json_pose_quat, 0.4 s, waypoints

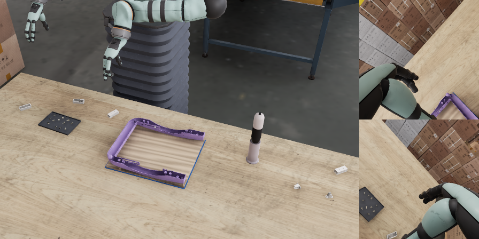R 363 -283 343, 0 0 -100, 100 0 0, 81, tips 13 -10 103, 18 89 104, 3 89 105. L 482 106 342, 0 0 -100, -100 0 0, 73, tips 13 10 103, 15 -89 104, 4 -62 99. Base. Camera 1513 756 1132, -71 -28 -64, -37 93 1
{"right": {"position": [0.363, -0.283, 0.343], "rotation": [0.001, -0.707, -0.707, 0.000], "gripper": 0.081, "thumb": [0.013, -0.010, 0.103], "index": [0.018, 0.089, 0.104], "middle": [0.003, 0.089, 0.105]}, "left": {"position": [0.482, 0.106, 0.342], "rotation": [0.002, -0.707, 0.707, 0.000], "gripper": 0.073, "thumb": [0.013, 0.010, 0.103], "index": [0.015, -0.089, 0.104], "middle": [0.004, -0.062, 0.099]}, "base": [0.000, 0.000, 0.000]}

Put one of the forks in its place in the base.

{"right": {"rotation": [0.000, -0.707, -0.708, 0.001]}, "left": {"gripper": 0.061, "index": [0.013, -0.089, 0.104], "middle": [0.006, -0.037, 0.063]}}
